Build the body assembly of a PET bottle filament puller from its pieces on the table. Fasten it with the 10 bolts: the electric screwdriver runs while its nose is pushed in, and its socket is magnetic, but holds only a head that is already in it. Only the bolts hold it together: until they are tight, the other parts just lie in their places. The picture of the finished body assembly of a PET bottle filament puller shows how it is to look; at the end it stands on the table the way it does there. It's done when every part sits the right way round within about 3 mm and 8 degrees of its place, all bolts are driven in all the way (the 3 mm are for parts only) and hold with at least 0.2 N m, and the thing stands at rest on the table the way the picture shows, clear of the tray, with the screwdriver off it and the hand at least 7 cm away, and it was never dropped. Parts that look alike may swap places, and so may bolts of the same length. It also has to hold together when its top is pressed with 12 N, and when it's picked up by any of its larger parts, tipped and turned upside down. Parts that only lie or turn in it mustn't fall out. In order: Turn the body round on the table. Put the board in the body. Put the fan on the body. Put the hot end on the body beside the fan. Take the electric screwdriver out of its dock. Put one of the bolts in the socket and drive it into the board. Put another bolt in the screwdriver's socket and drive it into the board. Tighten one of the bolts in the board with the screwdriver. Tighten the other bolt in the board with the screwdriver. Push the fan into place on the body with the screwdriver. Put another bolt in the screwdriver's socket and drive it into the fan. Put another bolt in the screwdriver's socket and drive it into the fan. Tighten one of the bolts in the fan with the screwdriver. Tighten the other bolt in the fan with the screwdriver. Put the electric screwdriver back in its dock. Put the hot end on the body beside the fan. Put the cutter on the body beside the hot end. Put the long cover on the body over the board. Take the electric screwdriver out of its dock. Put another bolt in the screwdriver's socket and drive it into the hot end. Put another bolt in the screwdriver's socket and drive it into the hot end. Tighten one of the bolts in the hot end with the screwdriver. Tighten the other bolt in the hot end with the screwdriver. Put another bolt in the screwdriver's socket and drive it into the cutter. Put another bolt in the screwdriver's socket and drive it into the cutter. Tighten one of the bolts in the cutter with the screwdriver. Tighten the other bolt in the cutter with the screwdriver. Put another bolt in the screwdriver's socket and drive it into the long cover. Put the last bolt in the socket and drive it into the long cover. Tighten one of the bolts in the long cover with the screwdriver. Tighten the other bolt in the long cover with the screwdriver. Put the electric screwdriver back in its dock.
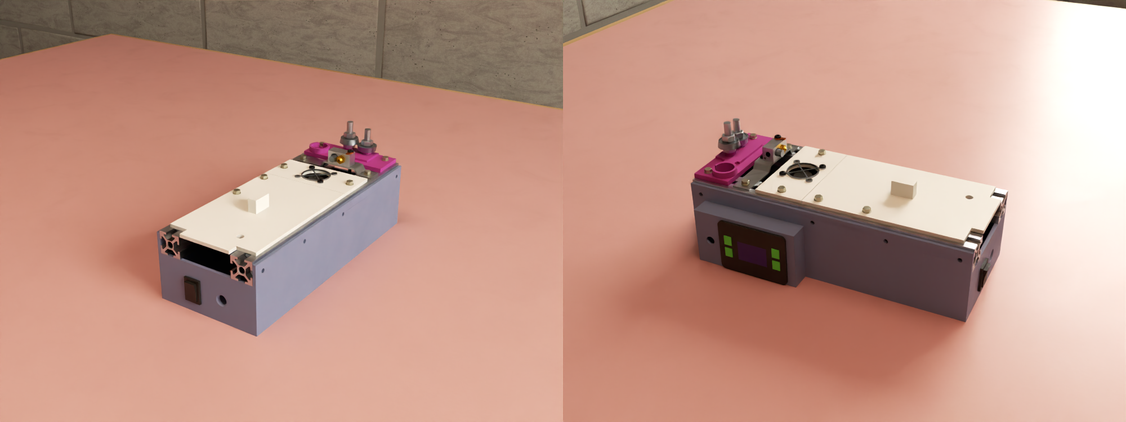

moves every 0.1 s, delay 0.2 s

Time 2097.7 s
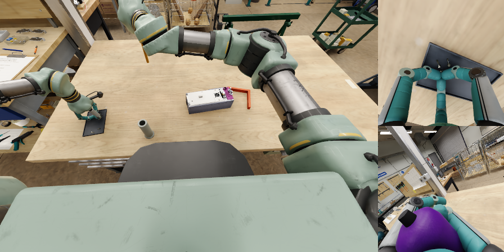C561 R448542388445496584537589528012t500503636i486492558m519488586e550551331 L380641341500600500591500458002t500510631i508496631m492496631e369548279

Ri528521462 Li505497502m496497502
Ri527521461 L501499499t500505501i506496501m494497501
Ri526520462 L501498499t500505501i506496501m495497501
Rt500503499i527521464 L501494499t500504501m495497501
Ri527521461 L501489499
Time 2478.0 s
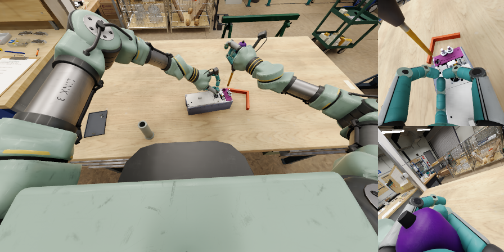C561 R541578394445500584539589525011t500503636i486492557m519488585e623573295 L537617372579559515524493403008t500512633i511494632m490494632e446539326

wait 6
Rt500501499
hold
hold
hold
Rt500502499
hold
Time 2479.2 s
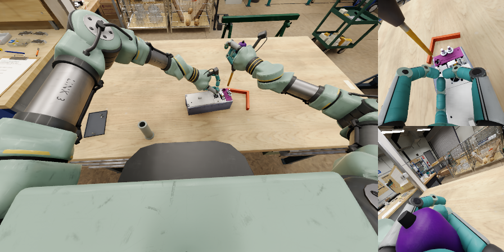C561 R541578394445500584539589525011t500502636i486492557m519488585e623573295 L537617372579559515524493403008t500512633i511494632m490494632e446539326

hold
hold
Rt500503499
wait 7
R499499498
R498501498t500502499
R498503497
R497503497
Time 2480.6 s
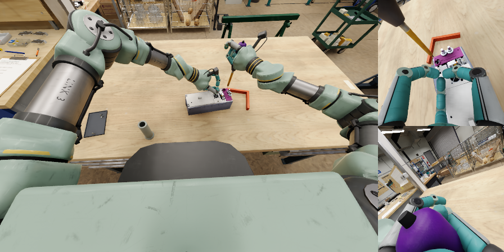C561 R541578394445500584539589525011t500503636i486492557m519488585e623573295 L537617372579559515524493403008t500512633i511494632m490494632e446539326

R498503498
R498502498
hold
Ri527521465
R499499499
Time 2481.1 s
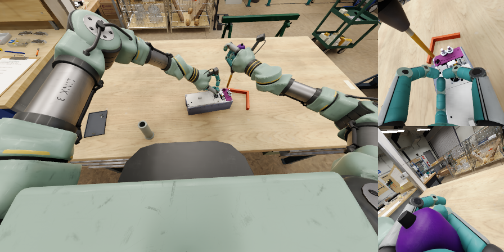C561 R540580393445500584539589525011t500503636i486492557m519488585e623574295 L537617372579559515524493403008t500512633i511494632m490494632e446539326

hold
hold
hold
Rt500501499
hold
hold
hold
Rt500502499
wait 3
Rt500503499
hold
hold
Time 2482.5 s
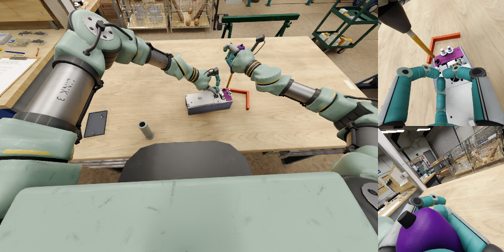C561 R540581393445500584539589525011t500503636i486492557m519488585e623575295 L537617372579559515524493403008t500512633i511494632m490494632e446539326

hold
hold
hold
hold
Rt500502499
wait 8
Rt500501499
hold
hold
hold
R498497498t500502499
hold
R498498498
R499499498
Rt500503499
R499499498
hold
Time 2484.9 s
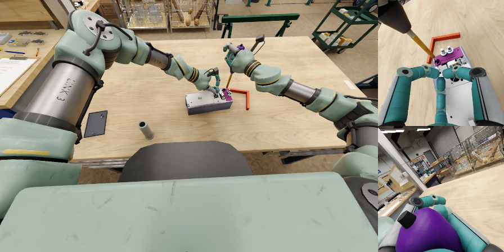C561 R540581393445500584539589525011t500502636i486492557m519488585e623575295 L537617372579559515524493403008t500512633i511494632m490494632e446539326

R499500499
R499499499
hold
hold
Rt500502499
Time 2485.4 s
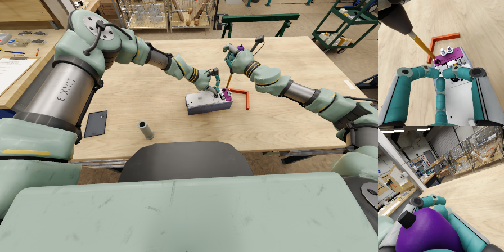C561 R540581393445500584539589525011t500502636i486492557m519488585e623575294 L537617372579559515524493403008t500512633i511494632m490494632e446540326

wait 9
Rt500501499
hold
hold
hold
Rt500502499
hold
Ri527520465
hold
Rt500503499
hold
hold
hold
hold
hold
hold
hold
hold
Rt500502499
hold
hold
hold
hold
hold
R500499498
R500500498
hold
R499500499
Rt500501499
R499500499
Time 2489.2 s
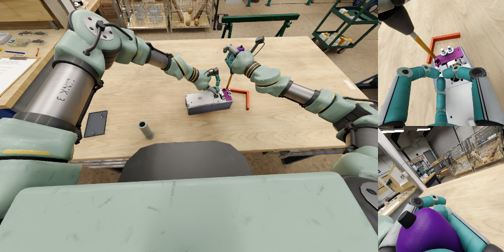C561 R540582393445500584539589525011t500502636i486492557m519488585e623576294 L537617372579559515524493403008t500512633i511494632m490494632e446539326

hold
R499500498t500502499
hold
hold
R499499499
L499499499
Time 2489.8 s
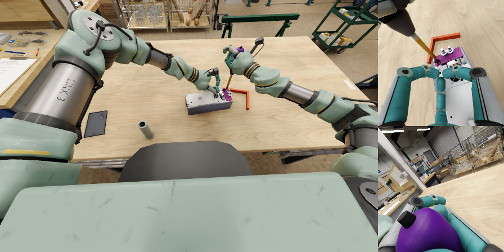C561 R540582393445501584539589525011t500502636i486492557m519488585e623576294 L537617372579559515524493403008t500512633i511494632m490494632e446540326

R499499499t500503499
hold
hold
hold
hold
Rt500504497
hold
Rt500502499
hold
hold
hold
hold
Rt500503498
Rt500501499
hold
hold
hold
Rt500502499
hold
hold
hold
Rt500503499
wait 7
Rt500502499
hold
hold
hold
R499497498
R499496498
R498496499
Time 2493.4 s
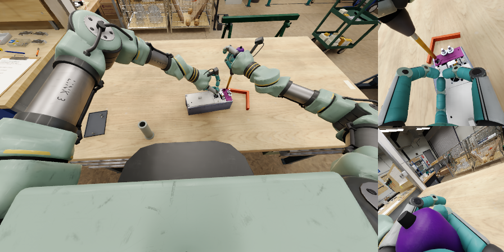C561 R540583393445501584539589524011t500502636i486492557m519488585e623576294 L537617372579559515524493403008t500512633i511494632m490494632e446540326

hold
R498497499
hold
R499498498
R499499498
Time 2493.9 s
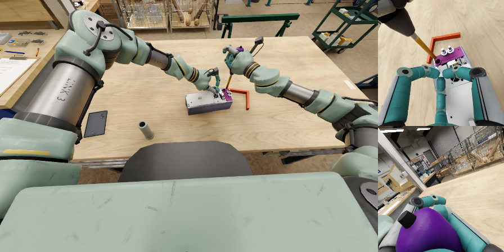C561 R540582393445501584539589525011t500502636i486492557m519488585e622576294 L537617372579559515524493403008t500512633i511494632m490494632e446540326

R499499499t500501499
hold
hold
hold
Rt500502499
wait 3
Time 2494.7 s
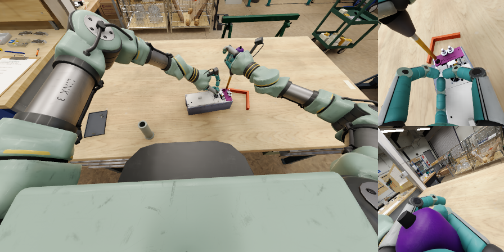C561 R540583393445501584539589525011t500502636i486492557m519488585e622576294 L537617372579559515524493403008t500512633i511494632m490494632e446540326

Rt500503499
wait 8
Rt500502499
hold
hold
hold
hold
R499499499
hold
hold
hold
hold
hold
Rt500501499
hold
hold
Ri527521465
Rt500502499
hold
hold
hold
Rt500503499
hold
hold
hold
Rt500504497
Rt500502499
hold
hold
hold
hold
Rt500503497
Rt500502499
hold
hold
hold
hold
hold
Rt500503497
Rt500502499i527520465
hold
hold
hold
hold
hold
Rt500504497
R499499499t500502499
R498499500t500502499
R498500500
R498500500
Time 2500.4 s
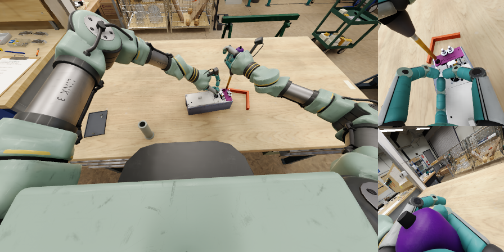C561 R540583393445501584539589524011t500503635i486492557m519488585e623576295 L537617372579559515524493403008t500512633i511494632m490494632e446540326

R498500500
R498500499
R498500499
hold
R499500499
hold
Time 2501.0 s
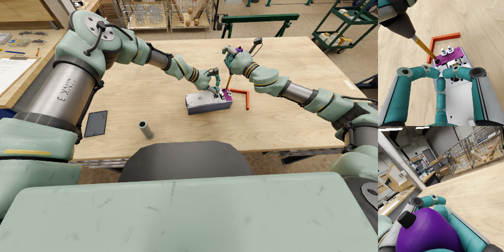C561 R540583394445502584540589524011t500502636i486492557m519488585e622576295 L537617372579559515524493403008t500512633i511494632m490494632e447540326

hold
hold
hold
hold
hold
